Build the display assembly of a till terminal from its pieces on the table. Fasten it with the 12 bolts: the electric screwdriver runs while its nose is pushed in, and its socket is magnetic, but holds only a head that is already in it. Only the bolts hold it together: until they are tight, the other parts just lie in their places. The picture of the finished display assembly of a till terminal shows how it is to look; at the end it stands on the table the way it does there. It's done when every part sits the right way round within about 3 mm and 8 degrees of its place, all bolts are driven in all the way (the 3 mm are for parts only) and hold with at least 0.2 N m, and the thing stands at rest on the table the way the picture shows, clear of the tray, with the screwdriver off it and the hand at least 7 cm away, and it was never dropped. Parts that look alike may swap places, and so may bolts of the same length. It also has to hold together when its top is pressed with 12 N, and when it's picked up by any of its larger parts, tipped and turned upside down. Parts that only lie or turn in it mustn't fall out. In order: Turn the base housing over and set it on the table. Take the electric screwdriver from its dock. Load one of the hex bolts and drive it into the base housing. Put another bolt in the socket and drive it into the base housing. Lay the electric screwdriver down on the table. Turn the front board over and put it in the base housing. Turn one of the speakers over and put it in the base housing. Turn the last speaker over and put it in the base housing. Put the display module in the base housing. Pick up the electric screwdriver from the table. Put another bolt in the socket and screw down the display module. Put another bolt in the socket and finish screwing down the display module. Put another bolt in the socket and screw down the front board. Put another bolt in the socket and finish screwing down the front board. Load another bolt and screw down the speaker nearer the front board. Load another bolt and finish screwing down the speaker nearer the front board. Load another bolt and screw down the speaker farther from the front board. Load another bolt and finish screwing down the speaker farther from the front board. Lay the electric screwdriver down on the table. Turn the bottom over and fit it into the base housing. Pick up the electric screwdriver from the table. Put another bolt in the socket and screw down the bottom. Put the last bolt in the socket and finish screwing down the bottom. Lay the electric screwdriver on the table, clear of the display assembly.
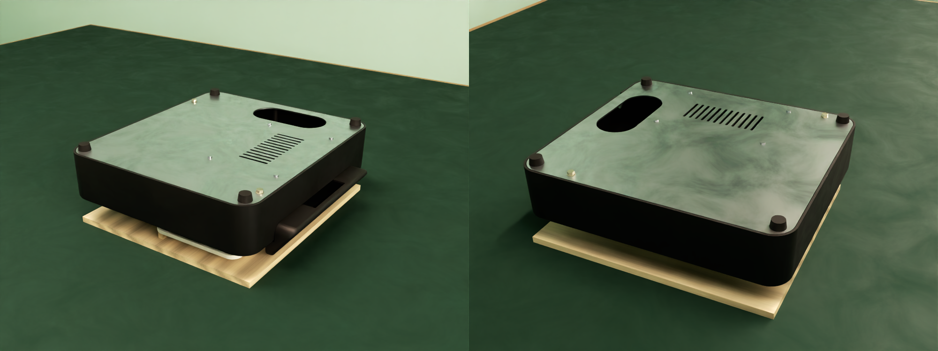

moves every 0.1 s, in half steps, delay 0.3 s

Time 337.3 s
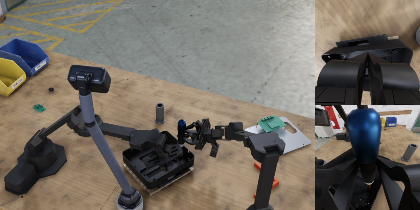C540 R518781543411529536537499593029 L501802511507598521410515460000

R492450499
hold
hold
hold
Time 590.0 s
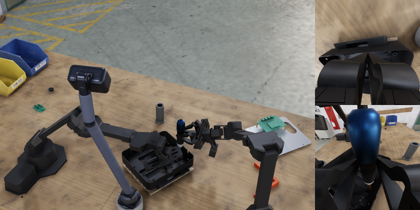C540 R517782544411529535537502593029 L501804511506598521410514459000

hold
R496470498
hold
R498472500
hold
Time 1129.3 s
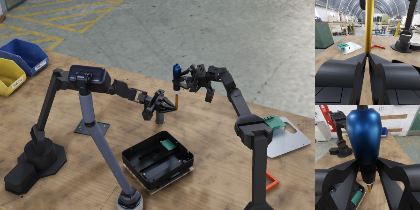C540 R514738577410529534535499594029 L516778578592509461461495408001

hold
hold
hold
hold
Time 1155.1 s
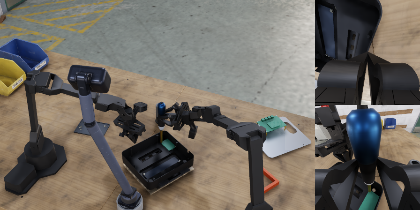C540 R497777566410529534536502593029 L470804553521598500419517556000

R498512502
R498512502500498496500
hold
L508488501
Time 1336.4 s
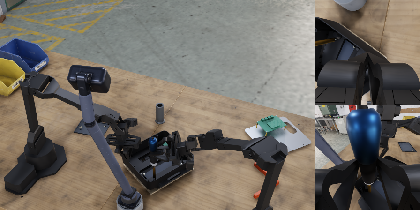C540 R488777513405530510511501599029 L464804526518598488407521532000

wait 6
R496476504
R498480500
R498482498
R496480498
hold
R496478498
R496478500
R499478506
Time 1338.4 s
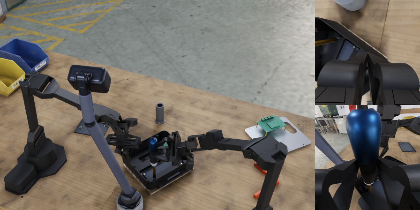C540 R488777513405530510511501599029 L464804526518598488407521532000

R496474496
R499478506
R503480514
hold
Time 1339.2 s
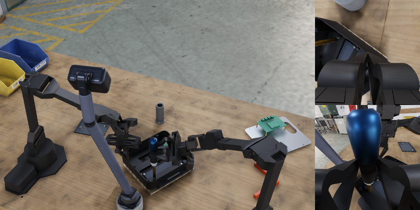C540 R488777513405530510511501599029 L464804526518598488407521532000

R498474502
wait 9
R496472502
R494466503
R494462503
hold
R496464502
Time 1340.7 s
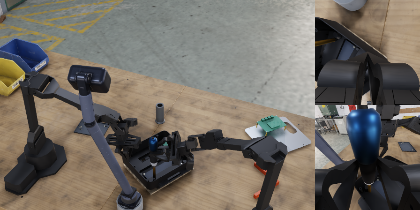C540 R488777514405530510511502599029 L464804526518598488407521532000

R498466498
R498468496
R499472494
hold
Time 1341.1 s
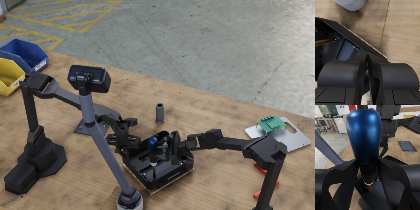C540 R488777514405531510511502599029 L464804526518598488407521532000

R497472494
R497470494
hold
R498472498
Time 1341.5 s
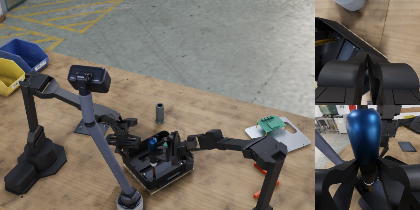C540 R488777513405530510511501599029 L464804526518598488407521532000

R499476506
R501478510
R501480510
R499478506
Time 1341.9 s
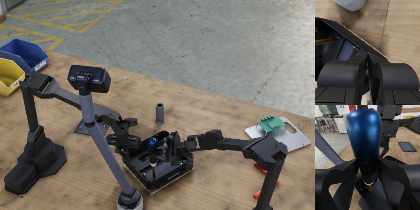C540 R488777513405530510511501599029 L464804526518598488407521532000

R496472498
R495470493
hold
R496472500
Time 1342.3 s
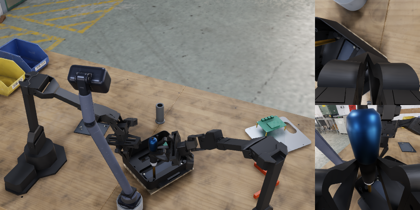C540 R488777513405530510511501599029 L464804526518598488407521532000

R501476510
R501478514
R500480516
R499480510
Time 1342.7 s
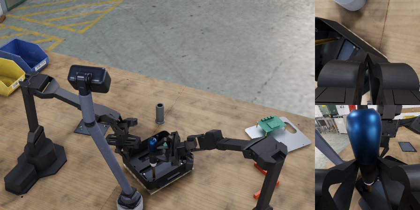C540 R488777513405530510511501599029 L464804526518598488407521532000

R498474504
R498472502
R498472500
hold
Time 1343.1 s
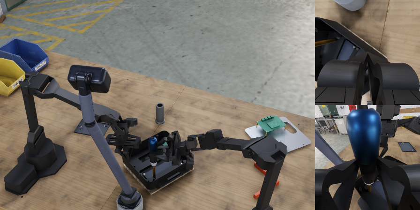C540 R488777514405530510511501599029 L464804526518598488407521532000

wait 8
R496470502
R494464503
R494462503
hold
R496464502
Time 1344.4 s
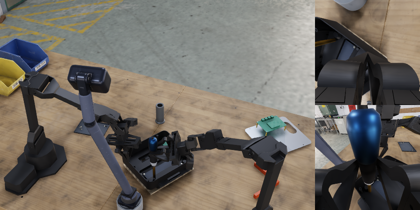C540 R488777514405530510511502599029 L464804526518598488407521532000

R498466496
R499468494
R499470492
R499472492
R497472492
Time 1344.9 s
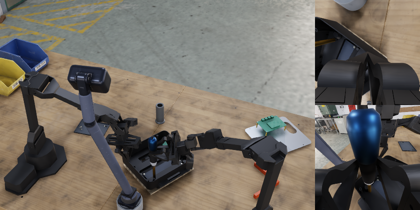C540 R488776514405531510511502599029 L464804526518598488407521532000

hold
hold
R498472500
R499478506
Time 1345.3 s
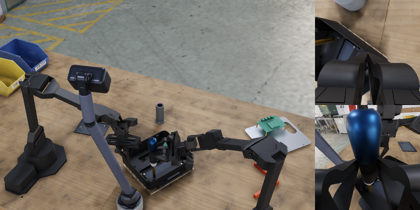C540 R488777513405530510511501599029 L464804526518598488407521532000

R499480510
hold
R499480508
R496472498
R494470495
R495470493
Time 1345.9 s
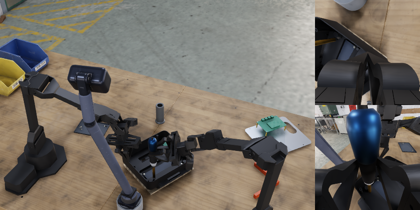C540 R488777513405530510511500599029 L464804526518598488407521532000

R496472500
R501478508
R503480512
hold
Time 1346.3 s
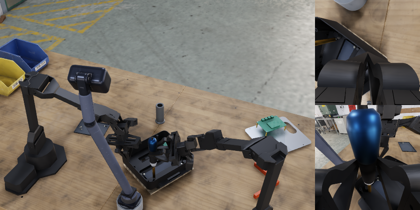C540 R488777513405530511511501599029 L464804526518598488407521532000

R499480510
R498476504
R498474500
hold
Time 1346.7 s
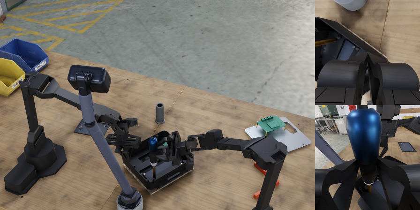C540 R488777513405530510511501599029 L464804526518598488407521532000

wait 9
R498472500
R498470502
R496466504
hold
hold
R496466504
R496466502
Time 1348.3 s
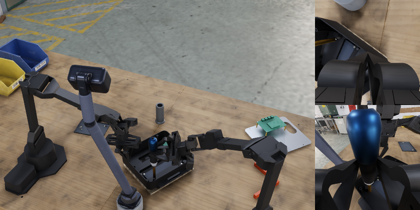C540 R488777513405530510511502599029 L464804526518598488407521532000

R496468498
R496470496
R497470492
R497472492
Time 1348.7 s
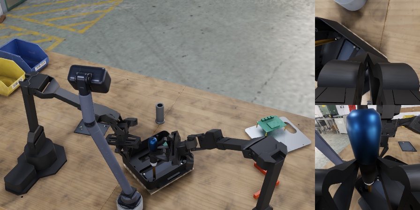C540 R488777513405531510511502599029 L464804526518598488407521532000

R497470492
R496472496
R498476504
R499478508
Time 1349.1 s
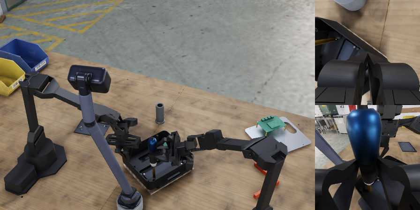C540 R488777513405530510511501599029 L464804526518598488407521532000

R499480510
R499478508
R496474500
R495470493
R493470493
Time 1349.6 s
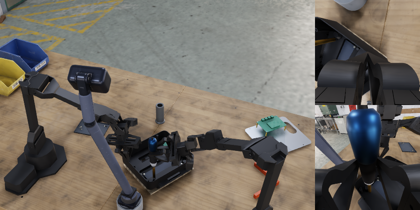C540 R488777513405530510511500599029 L464804526518598488407521532000

R494470495
R499474506
R501478512
hold
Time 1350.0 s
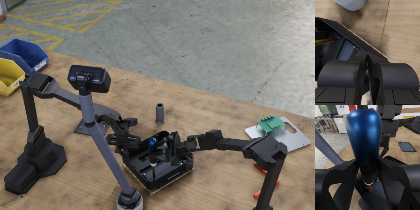C540 R488777513405530511511501599029 L464804526518598488407521532000

hold
R498476504
R496474500
R496472500
hold
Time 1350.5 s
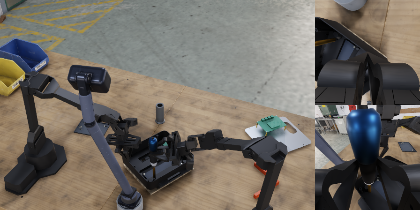C540 R488777513405530510511501599029 L464804526518598488407521532000

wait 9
R496468502
R496466504
hold
hold
R494466503
R494468499
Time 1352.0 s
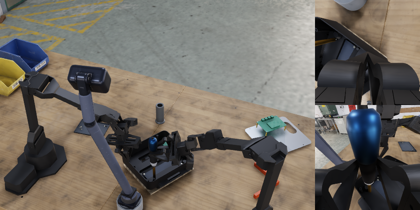C540 R488777513405530510511502599029 L464804526518598488407521532000

R494470495
R497470494
R497472492
hold
R497470494
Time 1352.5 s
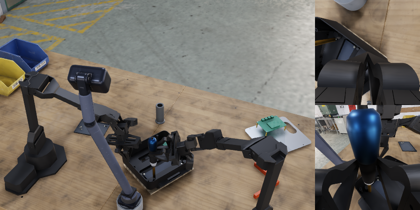C540 R488777513405530510511501599029 L464804526518598488407521532000

R496472498
R497476506
R499480510
R499480512
R497478508
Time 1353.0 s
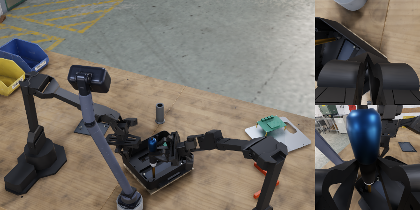C540 R488777513405530510511501599029 L464804526518598488407521532000

R494472499
R492468495
R493468493
R494470497
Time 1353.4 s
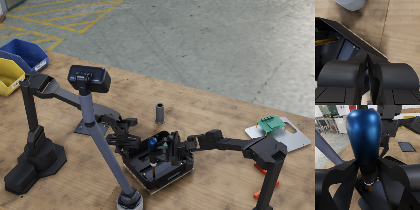C540 R488777513405530510511501599029 L464804526518598488407521532000

R497476506
R499478510
R499480512
R499480512
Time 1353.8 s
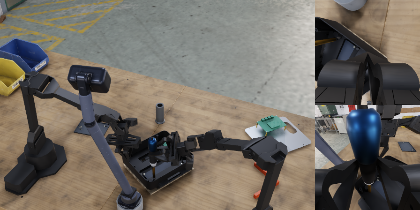C540 R488777513405530511512501599029 L464804526518598488407521532000

R497476508
R497476506
hold
hold
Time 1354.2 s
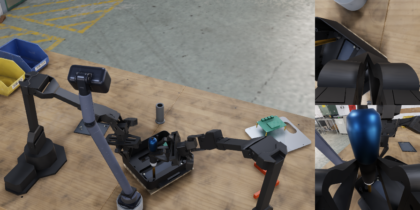C540 R488777513405530510511502599029 L464804526518598488407521532000

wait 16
R500476504
R502480500
R504482498
R506486497
R505488494
R505490494
R505494494
R504498496
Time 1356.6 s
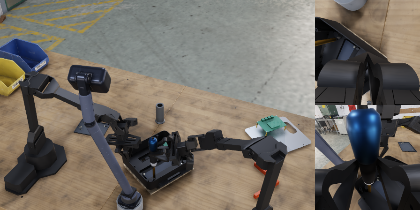C540 R488777513405529510511501599029 L464804526518598488407521532000

R504500496
R504500496
R504502496
hold
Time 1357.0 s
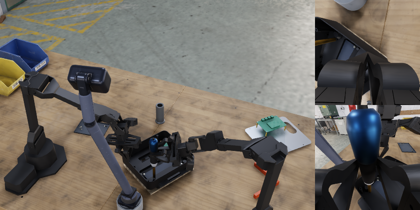C540 R489777513405528511511500599029 L464804526518598488407521532000

R504502496
R502504496
hold
R502506496
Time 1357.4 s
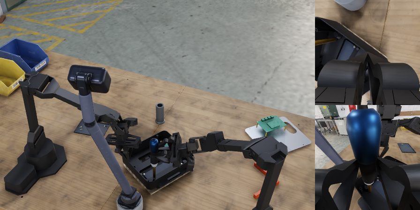C540 R489777513405528511511500599029 L464804526518598488407521532000

R502508496
R504510496
R504510496
R504512496
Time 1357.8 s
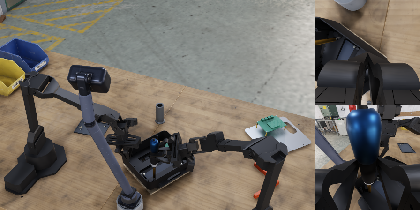C540 R489777513404527511512499599029 L464804526518598488407521532000

hold
R504512496
R504514496
R502516496
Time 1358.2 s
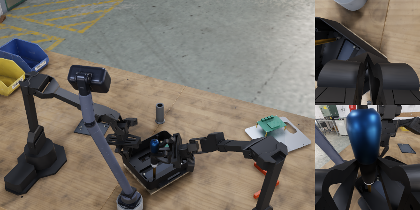C540 R489778512404527511511499599029 L464804526518598488407521532000

R502516498
R500514502496500496500
R498512504
R498512504497500494500
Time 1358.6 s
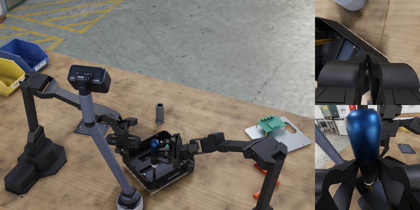C540 R489778512404526512511498599029 L464804526518598488407521532000

R496512504
R496512502499498494500
R496512502499498494500
R496512502499498494500
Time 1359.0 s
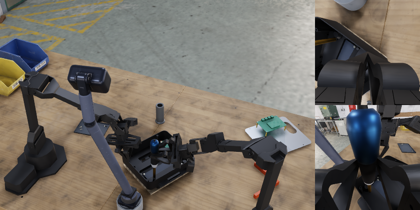C540 R489778513404527511512500599029 L464804526518598488407521532000

hold
R496514500499498494500
hold
R498514500501498494500
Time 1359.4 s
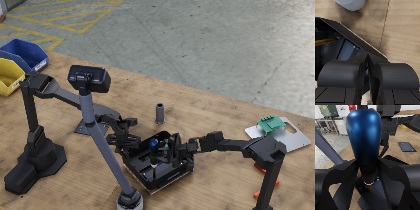C540 R489778513405528511512501599029 L464804526518598488407521532000

hold
hold
L504490498
R500514500501500494500 L504500498
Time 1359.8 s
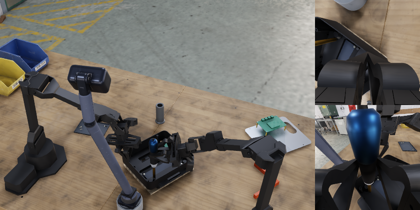C540 R488778513405529511511501599029 L464804526518598488407521532000

L504508496
L502512498
L500512498
L498512498502502500500
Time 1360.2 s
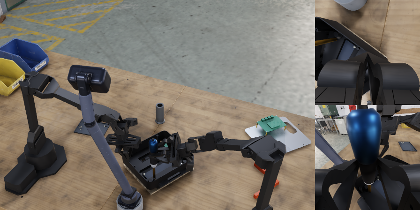C540 R488779513405529510511501599029 L465804526519598488408521532000

L498510498
hold
hold
L498506498
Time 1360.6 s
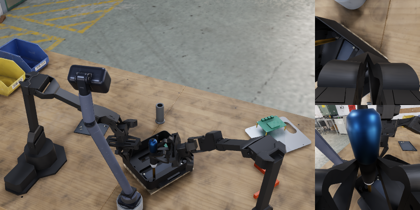C540 R488779513405530511512501599029 L465806526520597489408522531000

hold
hold
hold
hold
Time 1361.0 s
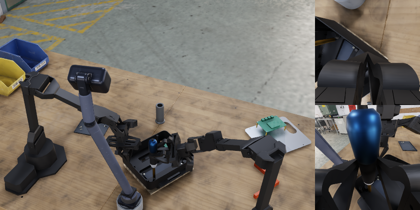C540 R488779513405530511511501599029 L465806526520597489408522532000

hold
hold
hold
hold
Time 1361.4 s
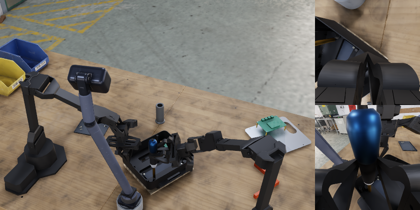C540 R488779513405530511511501599029 L465806526520597489408522532000

hold
hold
hold
hold
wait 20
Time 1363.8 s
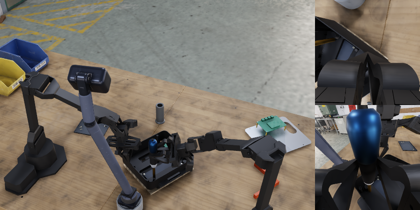C540 R488779513405530511511501599029 L465806526520597489408522532000

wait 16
R502510498
R502494496504500500500 L500504498
R503476494508500505500 L502500496500502500500
R500456496511500509500
R496442500513500511500
R496436502
R496430502
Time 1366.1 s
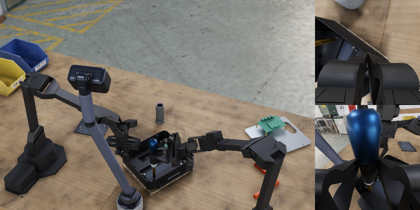C540 R488778513405529511512501599029 L465806526520597489408522532000

R496426502511500509500
R498434500508500505500 L504496496
R498432496 L506472497498500496500
R498420496 L506444501499500492514
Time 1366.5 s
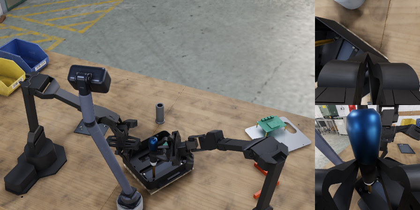C540 R488775513405528511512499599029 L465806526520597489408522532000

R504396502 L490434517501500494508
R511378513 L472434539503500494506
R520384542507502507500 L449450567506500497500
R528402575508506505500 L429472587510498501500
